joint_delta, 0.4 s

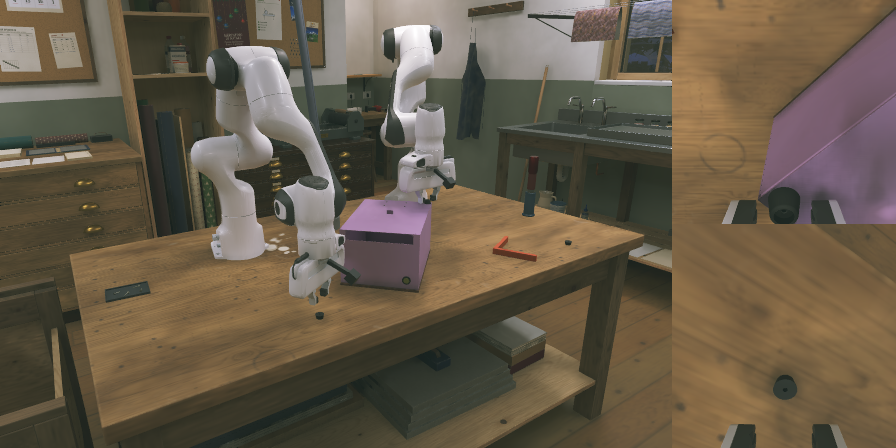R joints -2 25 2 131 -2 24 -28, 588 -355 63, 0 0 -100, 51 -86 0, 36. L joints 17 -9 16 154 4 35 30, 404 141 183, 0 0 -100, 0 -100 0, 34. Camera 1519 -845 592, -82 48 -32, 51 86 -3

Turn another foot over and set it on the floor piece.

L502480498496506524495500
